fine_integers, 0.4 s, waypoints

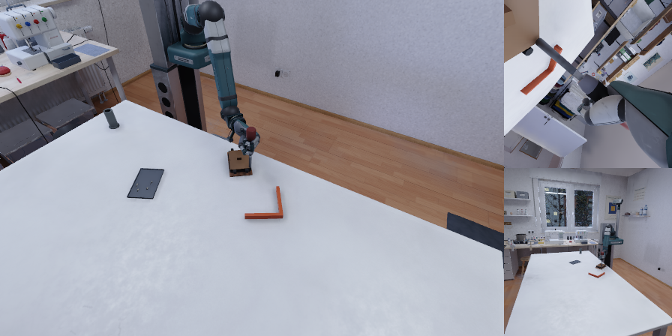R 606 -494 158, 23 -97 0, 97 23 9, 0, tips 35 65 102, 20 40 65, 5 40 64. Base. Camera 942 -1101 780, -31 63 -71, 89 46 2
60614,-49431,15826,10799,12524,-9692,0,3465,6473,10246,2018,3959,6545,548,4010,6350,0,0,0

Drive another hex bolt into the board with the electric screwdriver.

60647,-49354,15809,10807,12541,-9727,0,3425,6559,10200,2157,4751,5723,548,4710,5950,18,-1,-2
